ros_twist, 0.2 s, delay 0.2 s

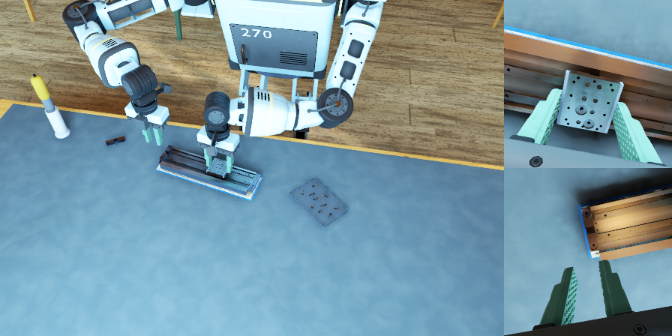R 432 -297 110, 1 0 -100, 17 98 0, 25. L 440 -103 44, 9 -2 -100, -19 -98 0, 56. Base. Camera 1236 161 1013, -63 -13 -76, -19 98 -1

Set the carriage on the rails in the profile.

right_twist: {linear: {x: 0.000, y: 0.000, z: 0.000}, angular: {x: 0.00, y: 0.00, z: 0.00}}
right_gripper: {position: 0.025}
left_twist: {linear: {x: -0.004, y: 0.005, z: -0.007}, angular: {x: 0.00, y: 0.00, z: 0.00}}
left_gripper: {position: 0.046}
cmd_vel: {linear: {x: 0.000, y: 0.000}, angular: {z: 0.00}}
